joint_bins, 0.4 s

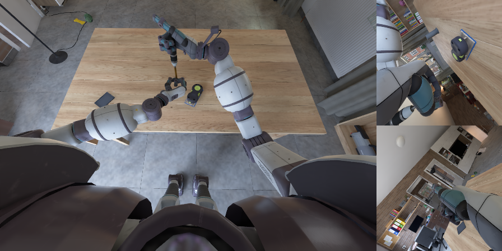R joints 36 13 -27 104 97 -58 33, 554 156 1155, -57 82 2, 82 57 1, 0, tips 86 116 98, 32 46 78, 7 44 72. L joints 34 51 -65 121 -47 -34 0, 609 98 945, 99 13 -6, -13 99 9, 0, tips 23 -50 133, 28 -65 135, 9 -55 83. Torso joints 548. Base. Camera 112 3 1501, 36 2 -93, 6 -100 0

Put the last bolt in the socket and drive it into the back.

128 128 128 128 128 128 128 0 128 128 128 128 128 128 128 128 128 115 126 140 126 107 136 152 0 128 128 128 128 128 128 128 128 128 128 128 128 128
